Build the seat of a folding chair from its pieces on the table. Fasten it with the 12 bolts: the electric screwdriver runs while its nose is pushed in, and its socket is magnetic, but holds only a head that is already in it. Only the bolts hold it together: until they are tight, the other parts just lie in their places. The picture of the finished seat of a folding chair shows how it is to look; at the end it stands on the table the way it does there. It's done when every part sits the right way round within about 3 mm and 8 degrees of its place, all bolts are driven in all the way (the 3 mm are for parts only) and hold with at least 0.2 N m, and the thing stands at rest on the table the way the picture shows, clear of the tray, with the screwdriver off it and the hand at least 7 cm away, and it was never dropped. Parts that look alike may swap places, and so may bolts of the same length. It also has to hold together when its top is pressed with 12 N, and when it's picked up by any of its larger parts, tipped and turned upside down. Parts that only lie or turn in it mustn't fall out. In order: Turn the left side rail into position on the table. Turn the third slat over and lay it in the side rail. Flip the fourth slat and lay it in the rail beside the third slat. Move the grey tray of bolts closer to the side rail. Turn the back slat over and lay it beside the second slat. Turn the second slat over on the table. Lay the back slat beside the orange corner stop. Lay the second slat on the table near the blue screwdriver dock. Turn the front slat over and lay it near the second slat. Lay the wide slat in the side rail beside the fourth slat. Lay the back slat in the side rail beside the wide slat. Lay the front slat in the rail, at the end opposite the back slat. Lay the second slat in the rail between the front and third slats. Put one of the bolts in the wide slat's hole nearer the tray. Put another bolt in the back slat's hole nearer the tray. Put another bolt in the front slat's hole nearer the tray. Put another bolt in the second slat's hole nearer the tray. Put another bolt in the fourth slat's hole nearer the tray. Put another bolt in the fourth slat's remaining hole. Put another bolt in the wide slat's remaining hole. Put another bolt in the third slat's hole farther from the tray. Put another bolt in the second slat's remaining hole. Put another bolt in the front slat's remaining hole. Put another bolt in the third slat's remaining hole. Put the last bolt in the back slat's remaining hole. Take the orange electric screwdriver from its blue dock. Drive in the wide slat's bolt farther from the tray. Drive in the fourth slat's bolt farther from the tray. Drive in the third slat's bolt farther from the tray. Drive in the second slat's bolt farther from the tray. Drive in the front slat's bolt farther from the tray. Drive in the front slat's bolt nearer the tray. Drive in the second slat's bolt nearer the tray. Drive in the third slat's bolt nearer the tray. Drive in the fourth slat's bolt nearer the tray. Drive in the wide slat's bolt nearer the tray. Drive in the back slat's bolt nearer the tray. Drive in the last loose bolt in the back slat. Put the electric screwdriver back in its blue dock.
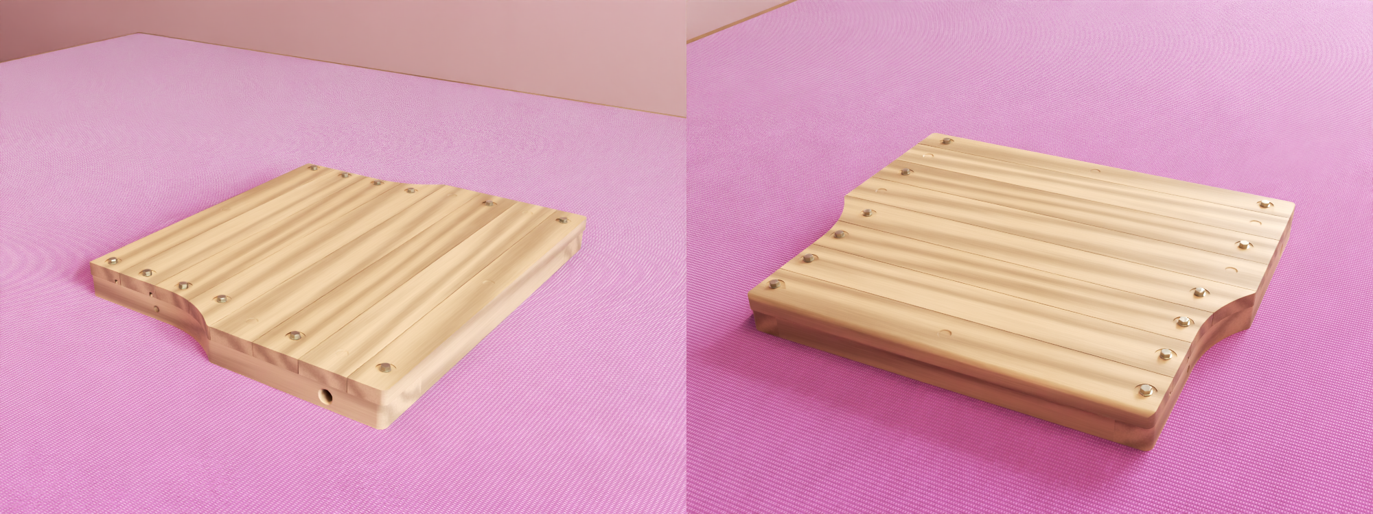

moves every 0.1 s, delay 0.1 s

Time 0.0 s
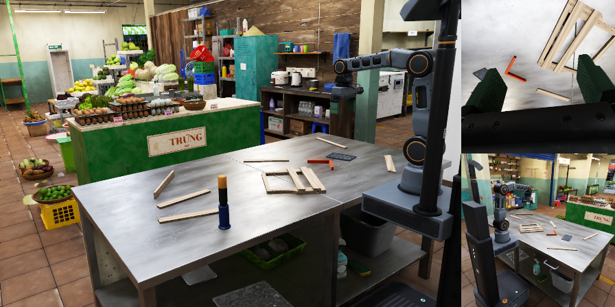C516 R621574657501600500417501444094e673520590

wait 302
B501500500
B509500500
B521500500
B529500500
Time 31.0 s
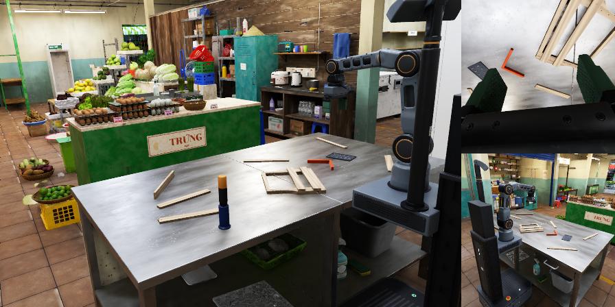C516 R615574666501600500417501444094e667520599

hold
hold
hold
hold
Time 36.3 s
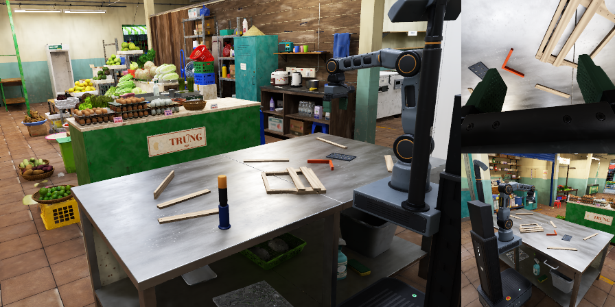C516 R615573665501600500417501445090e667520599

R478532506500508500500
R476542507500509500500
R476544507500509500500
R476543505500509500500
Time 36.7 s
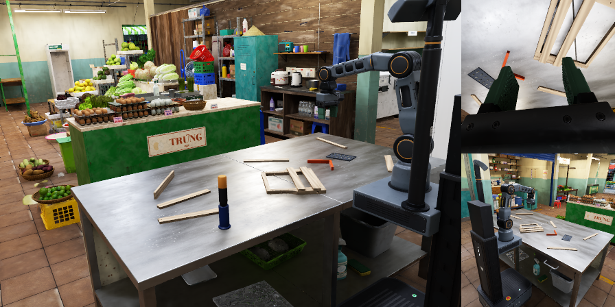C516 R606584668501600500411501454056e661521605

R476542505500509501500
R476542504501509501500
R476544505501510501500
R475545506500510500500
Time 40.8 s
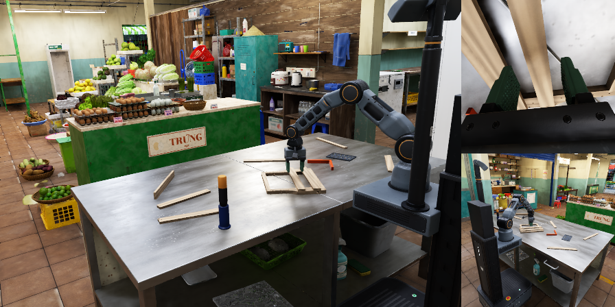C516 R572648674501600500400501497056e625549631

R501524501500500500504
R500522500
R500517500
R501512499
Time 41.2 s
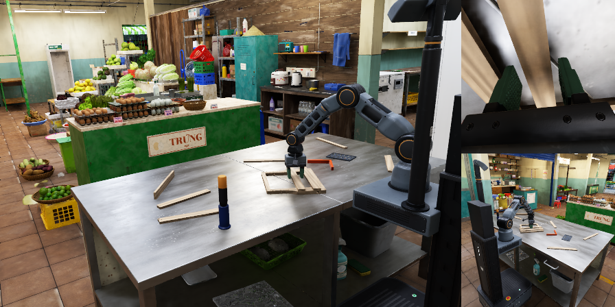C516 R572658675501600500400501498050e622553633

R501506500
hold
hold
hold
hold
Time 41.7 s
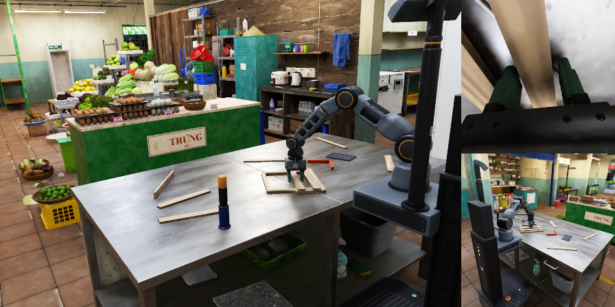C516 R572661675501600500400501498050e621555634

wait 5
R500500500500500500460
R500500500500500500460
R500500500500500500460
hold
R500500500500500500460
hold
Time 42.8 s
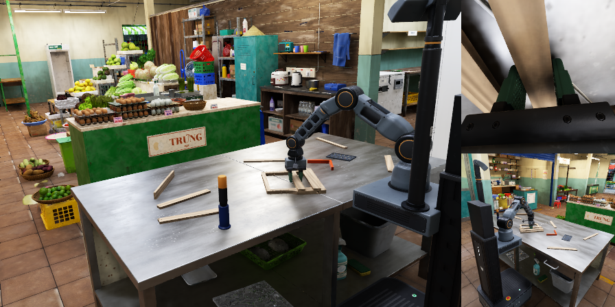C516 R572661675501600500400501498034e621555634

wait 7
R500497499500501500500
R499488498500503500500
R498480495500507500500
R497481490500512500500
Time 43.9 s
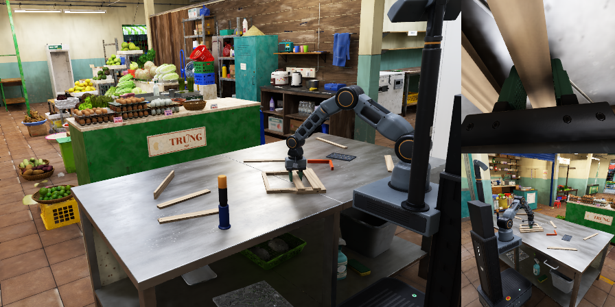C516 R572659674501600500400501500034e622554633

R497489485500516500500
R497495484500518500500
R497497484500518500500
R497498484500518500500
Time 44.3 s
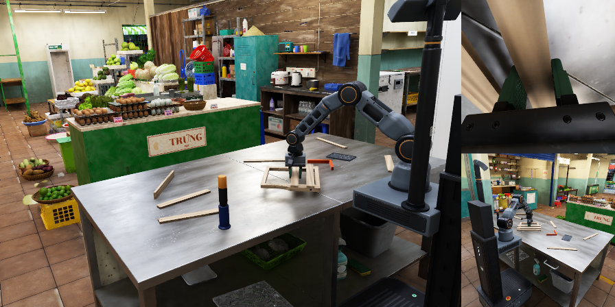C516 R571654668501600500403501523034e623550629

R497498483500518500500
R498498483500518500500
R497498484500518500500
R497498484500518500500
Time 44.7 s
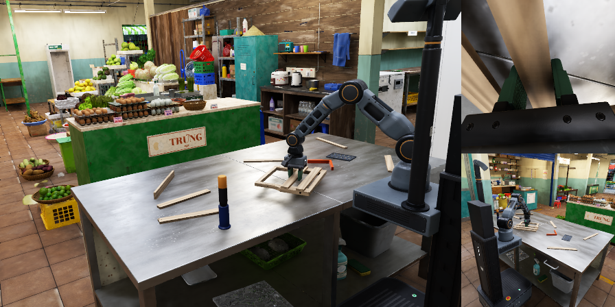C516 R570654661501600500413500549034e622547626

R497498484500518500500
R497498484500518500500
R497501485500518500500
R498508487500514500500
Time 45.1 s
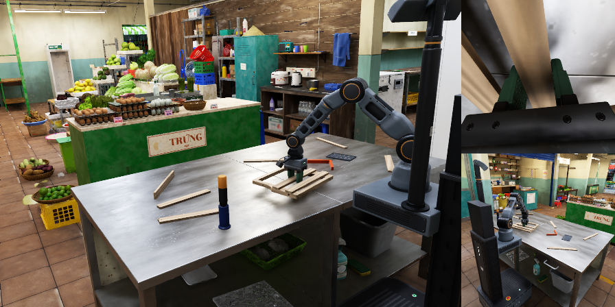C516 R569654654500600500431500572034e622546622

R498514490500510500500
R499515495499505500500
R500512499
R500505501
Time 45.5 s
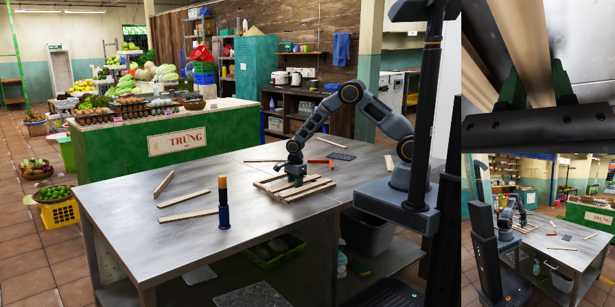C516 R568659650501600500443500582034e619548622

hold
hold
hold
R500499500501501500500
hold
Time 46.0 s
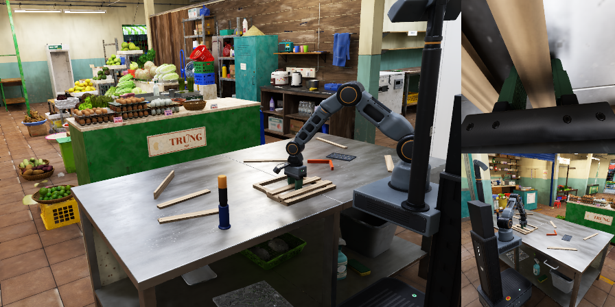C516 R568661650500600500443501582034e618549622

hold
hold
hold
hold
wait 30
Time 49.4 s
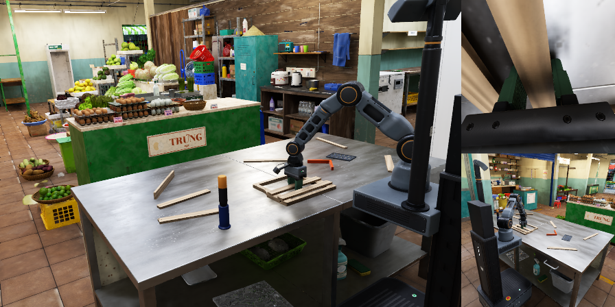C516 R568661650500600500444500583034e618549622

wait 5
R500498500500500500516
R501499500
hold
hold
R500500500
hold
R500500500500500500506
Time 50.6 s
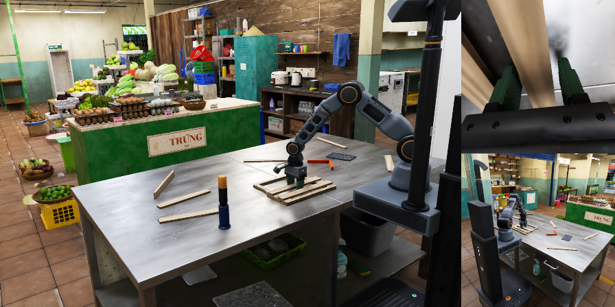C516 R568661650500600500444500583050e618549622

R499492499
R497482497499500501500
R487476491497501504500
R472476483495503508500
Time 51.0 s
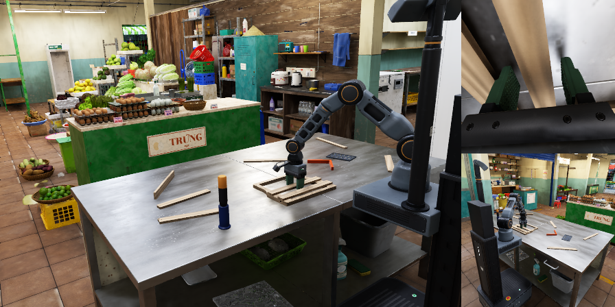C516 R567657650500600500444500583056e620547621

R459483477493504512500
R453492474492504514500
R452499473491504515500
R451501472491505515500
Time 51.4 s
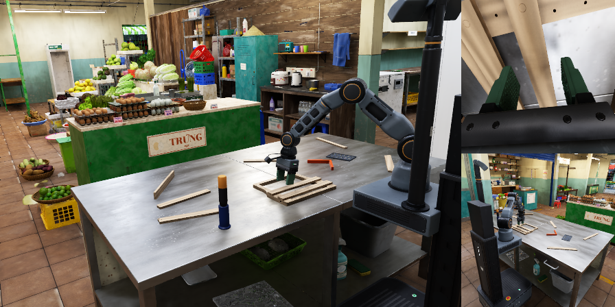C516 R552650640484598491448500586056e619546617

R452501472492505515500
R452500472493505516500
R452500472493505517500
R452500472493504517500
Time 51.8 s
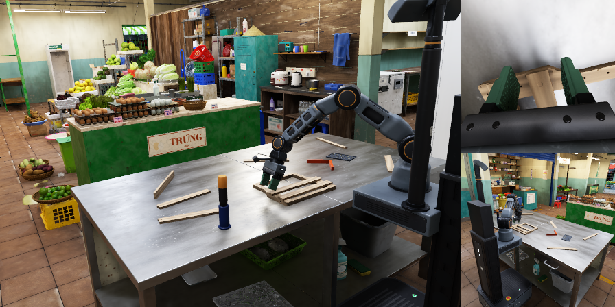C516 R531650627462590481454500589056e612552614

R452500472493504516500
R452499473493505516500
R451499473494505517500
R451499474494505517500
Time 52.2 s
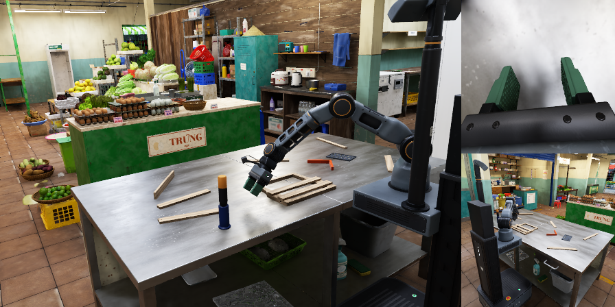C516 R510649614441576474460500592056e605560610

R452499475494505516500
R457499478495504515500
R468502483497503511500
R482507490498502507500
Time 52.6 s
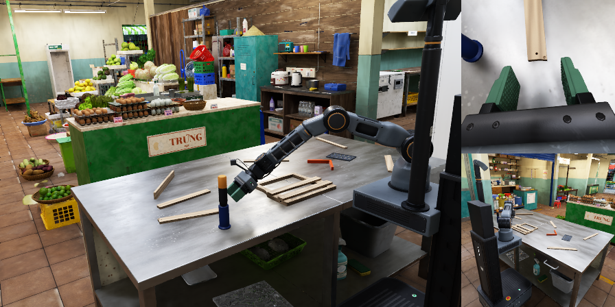C516 R491649603424558472466500594056e599573605

R492508495
hold
hold
hold
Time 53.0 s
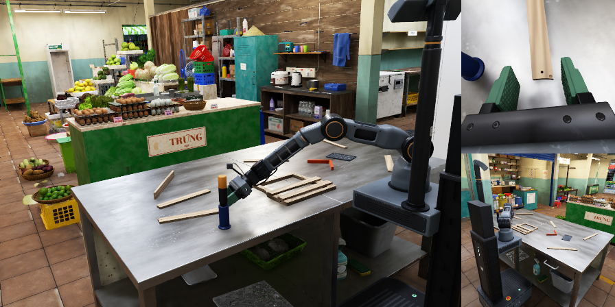C516 R485651600420553473468500595056e597579603

hold
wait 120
R499500500500500500492
R494504499
R488510498500501500500
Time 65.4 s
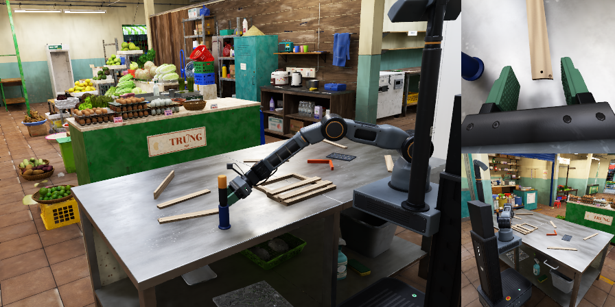C516 R485651600420553473468500595056e596579603

R486514497
R488514497
R493512498
R497509499
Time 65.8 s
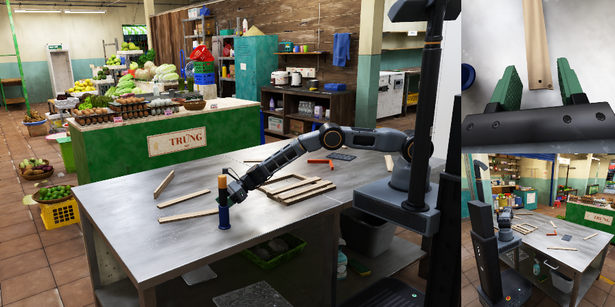C516 R480656599420553474469500595048e595589602

hold
R500501500
hold
hold
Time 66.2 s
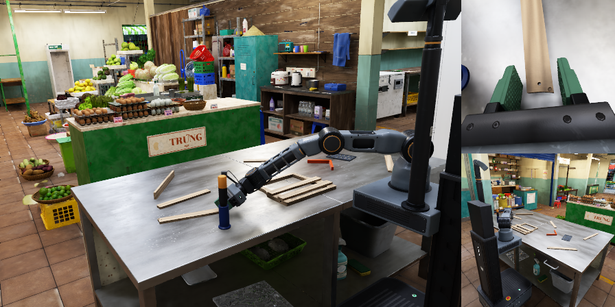C516 R480659599420553474469500595048e594592602

hold
R500500500500500500460
R500500500500500500460
R500500500500500500460
hold
R501499500500500500460
hold
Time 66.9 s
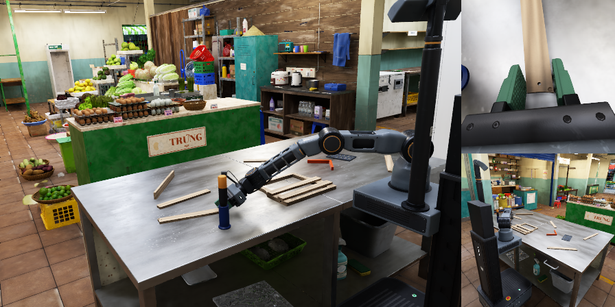C516 R479659599420553474469500595034e594592602

hold
hold
hold
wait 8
R501494501501500499500
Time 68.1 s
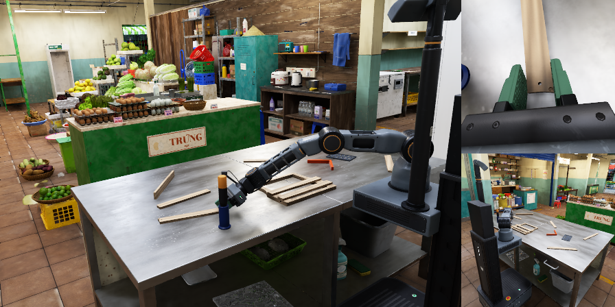C516 R480659599420553474469500595033e594592602

R503484501501500497500
R507475501502500494500
R511470500503499491500
R514468500503499489500
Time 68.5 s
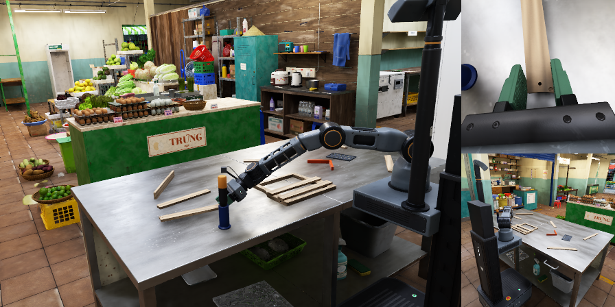C516 R481653599422558475469499595033e595585602

R517466501503499488500
R521464502504499486500
R525461503505499484500
R528460504506499482500
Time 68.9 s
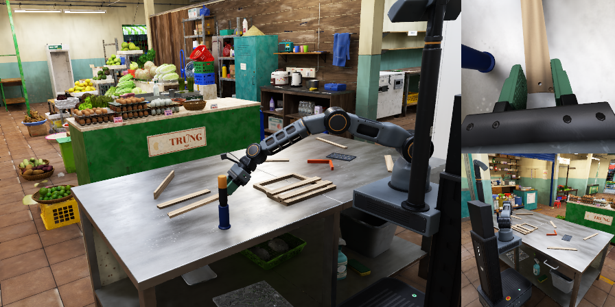C516 R489638600435572477467500594033e599570601

R531460502506498482500
R535460501506498482500
R540460501506497482500
R542462501506497482500
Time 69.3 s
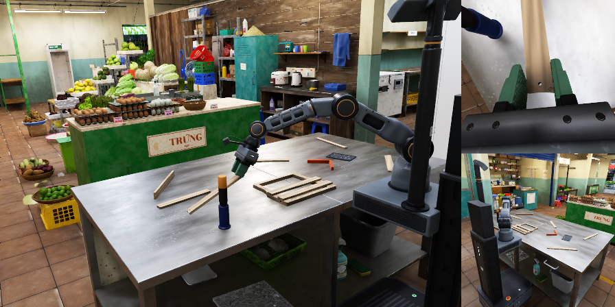C516 R502621601456588484465499594033e606556600

R543464500506496482500
R545467499507496481500
R547469499508496481500
R549472500508495481500
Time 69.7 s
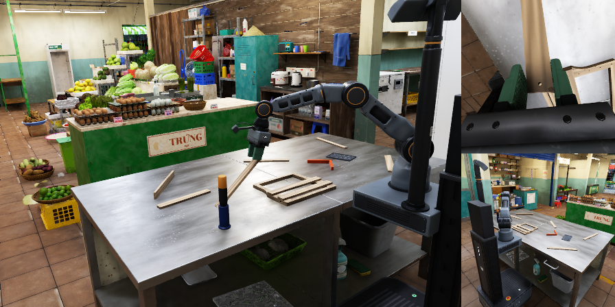C516 R521606602481598493460499592033e614545598

R551475501508494480500
R553479502509494479500
R555483505510494479500
R557488508511494479500
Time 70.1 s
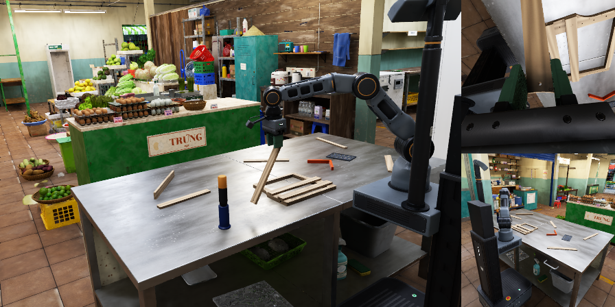C516 R542595603509599506453499588033e622537595

R558493510511493478500
R557500510512493478500
R555507510513493478500
R548514510513494479500
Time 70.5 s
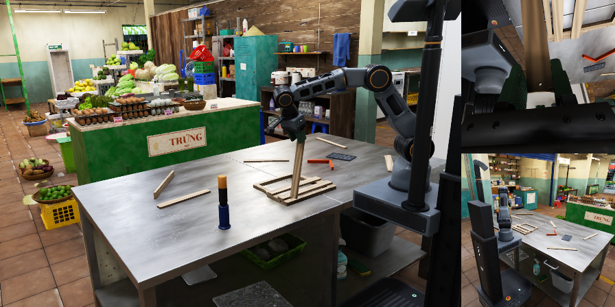C516 R567592608537589526445499583033e631531593

R538519510512495482500
R524521508509497487500
R510519503504499492500
R497514497
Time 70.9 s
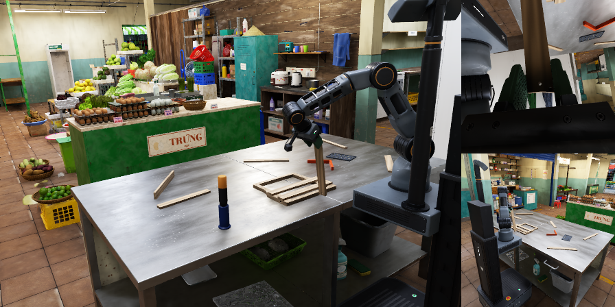C516 R583599612554572543439499579033e633530592

R489508491500500500500
R479506484498500503500
R470509477496500505500
R463515473495500507500
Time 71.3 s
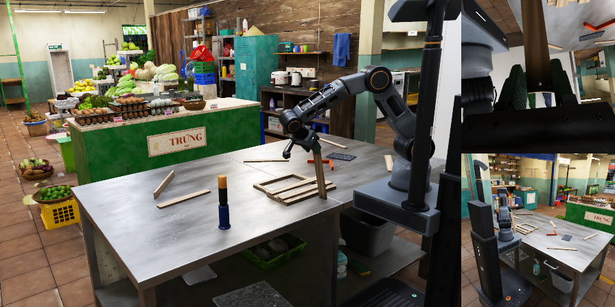C516 R578603608556571544439500579033e628533590

R461519470494499509500
R459523470493499510500
R459526471492500510500
R461529473492500511500
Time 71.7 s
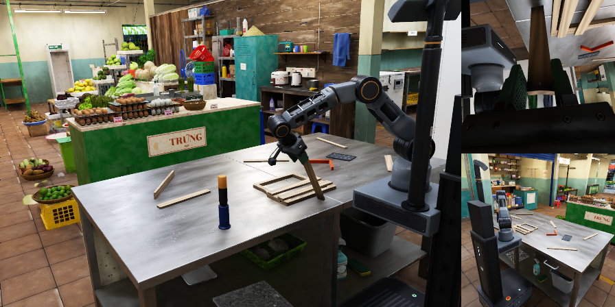C516 R562611596548579538438500579034e617542586

R464531474492500512500
R466534475491500513500
R466538476491500513500
R469544478490500513500
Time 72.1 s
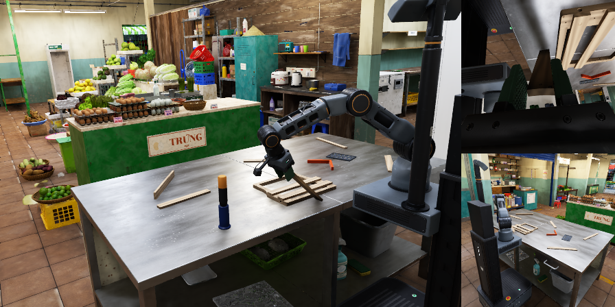C516 R547624584535590528439500579034e609552582

R474548480490500514500
R480549485490500515500
R485549489490500514500
R490543494491500512500
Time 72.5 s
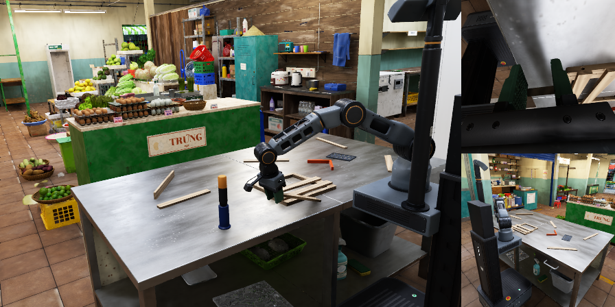C516 R535644575518597514439499579034e603561581

R494535497492500511500
R497525498494499509500
R498518500496499506500
R499510501498500503500
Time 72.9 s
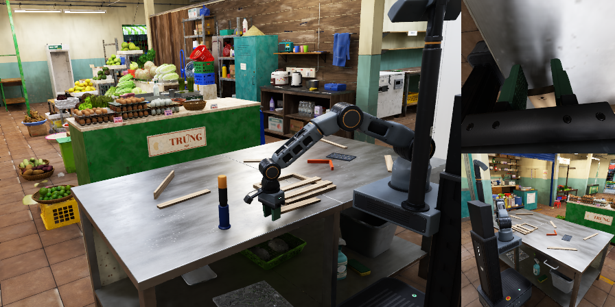C516 R532660573503600503438500579033e602564582

R500504501499500502500
hold
hold
hold
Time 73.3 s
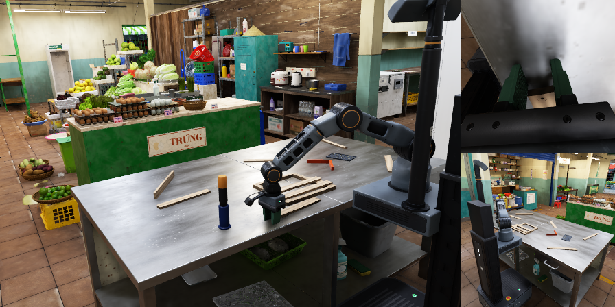C516 R532663573500600501438499579033e601565582

R500500500
hold
hold
hold
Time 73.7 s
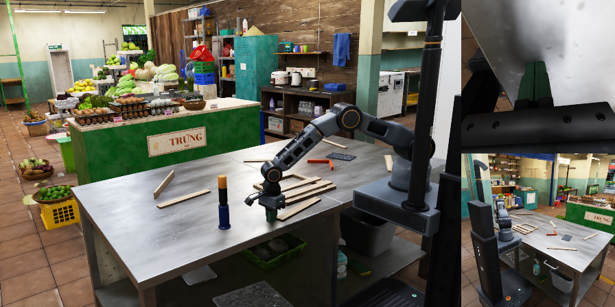C516 R532663573500600501438499579000e602565582

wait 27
R500500500500500500540
R500500500500500500540
R500500500500500500540
R500500500500500500540
R500500500500500500540
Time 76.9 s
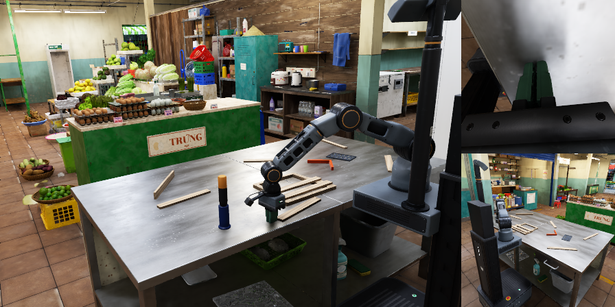C516 R532663573500600501438499579007e601565582

R500500500500500500534
hold
hold
hold
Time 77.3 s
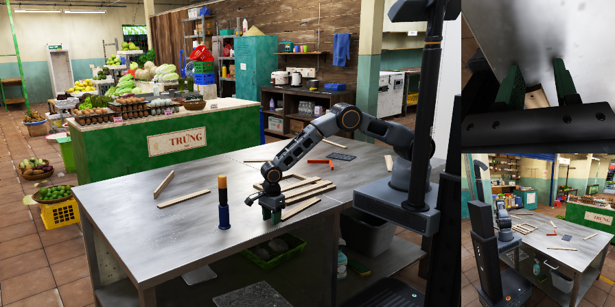C516 R532663573500600501438499579043e601565582

hold
R501495500500500500510
R501485500
R503477501
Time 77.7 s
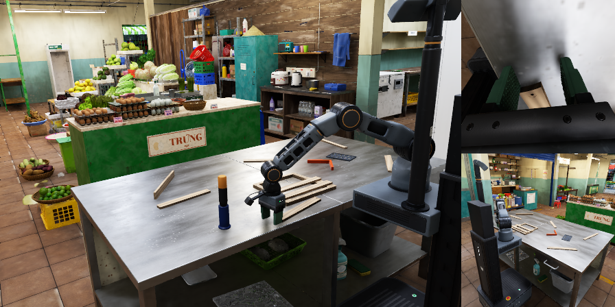C516 R532661573500600501438499579056e602564582

R508473505
R511479508
R510492507
R506503504
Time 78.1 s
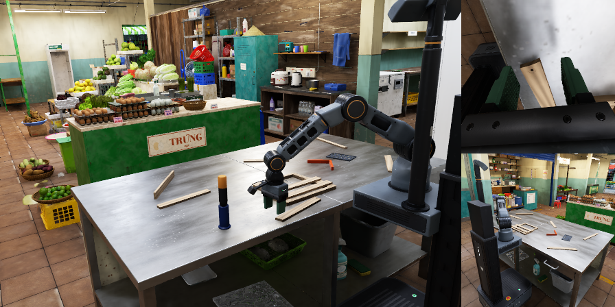C516 R535652575499600501438499579056e606556583

hold
hold
hold
hold
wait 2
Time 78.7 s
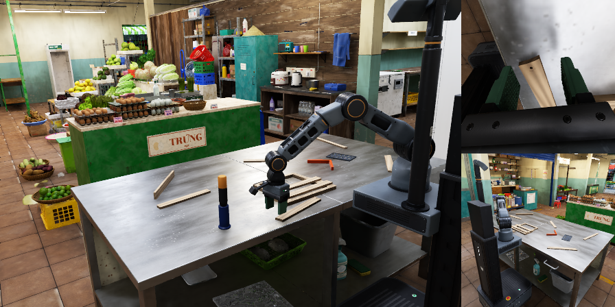C516 R536653575500600501438499579056e606555584

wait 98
R505504502500498500490
R515510505500495500500
R520515507500493500500
R520517507500493500500
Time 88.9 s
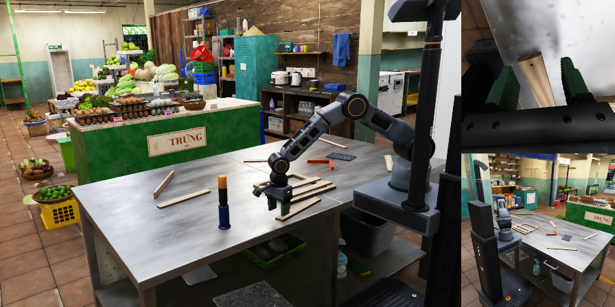C516 R540656577500600501434499575056e607554584

R515515505500495499500
R507511502
R501507501500499500500
hold
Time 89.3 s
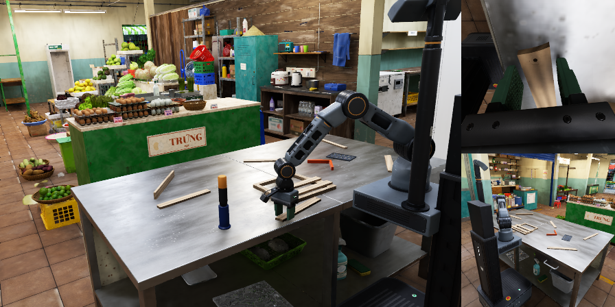C516 R545662579501600501430500571046e607554585

hold
R500500500
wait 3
R500500500500500500460
R500500500500500500460
R500500500500500500460
hold
hold
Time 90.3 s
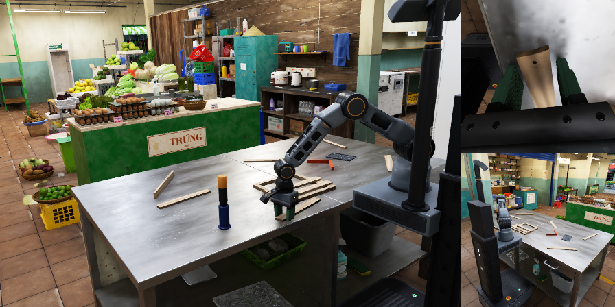C516 R545662579500600501430500571046e607555585

R500500500500500500460
hold
hold
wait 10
R501493500
